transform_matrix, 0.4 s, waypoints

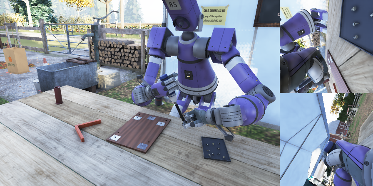R 475 131 287, -54 70 46, 83 54 15, 0, tips 35 65 102, 20 38 67, 5 37 67, -10 34 61. L 482 154 75, 38 -80 -46, 92 38 9, 0, tips 18 -40 106, 19 -53 107, 7 -45 64, -10 -42 57. Base. Camera 1186 430 498, -77 -54 -35, -58 82 0
right matrix: 0.149 0.827 -0.542 0.475 -0.461 0.543 0.702 0.131 0.875 0.145 0.462 0.287; gripper: 0.000; thumb: 0.035 0.065 0.102; index: 0.020 0.038 0.067; middle: 0.005 0.037 0.067; ring: -0.010 0.034 0.061
left matrix: -0.106 0.921 0.375 0.482 0.458 0.380 -0.803 0.154 -0.883 0.087 -0.462 0.075; gripper: 0.000; thumb: 0.018 -0.040 0.106; index: 0.019 -0.053 0.107; middle: 0.007 -0.045 0.064; ring: -0.010 -0.042 0.057
base: 0.000 0.000 0.000

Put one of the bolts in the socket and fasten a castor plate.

right matrix: 0.153 0.824 -0.546 0.474 -0.462 0.548 0.698 0.132 0.874 0.145 0.464 0.288; thumb: 0.034 0.068 0.099; index: 0.022 0.045 0.057; middle: 0.006 0.044 0.058; ring: -0.010 0.044 0.054
left matrix: -0.106 0.921 0.376 0.486 0.458 0.381 -0.803 0.159 -0.883 0.087 -0.462 0.083; thumb: 0.018 -0.043 0.104; index: 0.020 -0.050 0.105; ring: -0.010 -0.042 0.058
